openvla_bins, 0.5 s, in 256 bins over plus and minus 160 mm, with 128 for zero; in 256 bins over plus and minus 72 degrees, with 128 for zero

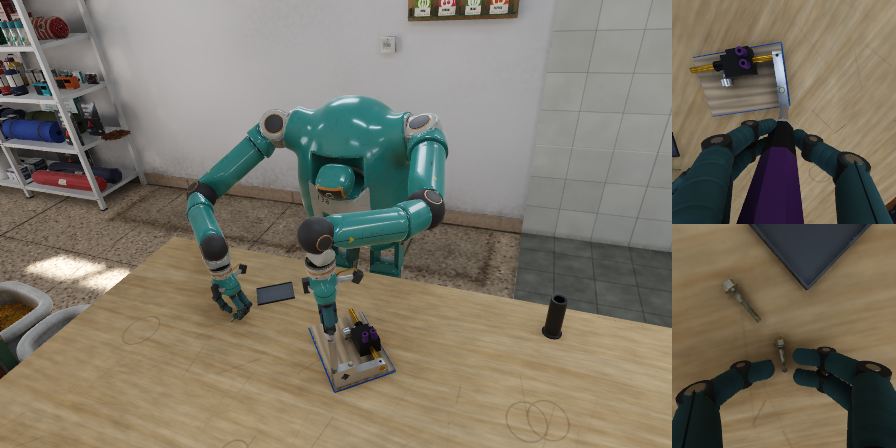R -296 263 1313, 12 85 51, 85 18 -50, 17, tips 0 -18 129, 12 16 131, -12 16 131. L -13 217 976, 10 84 54, 13 53 -84, 16, tips 0 16 145, 12 -16 146, -12 -19 146. Base. Camera 906, -9 -84 -53

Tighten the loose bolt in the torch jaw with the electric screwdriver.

128 128 128 128 128 128 34 128 128 128 128 128 128 128 128 128 128 128 128 128 128 128 2 128 128 129 128 128 128 128 128 128 128 128 128
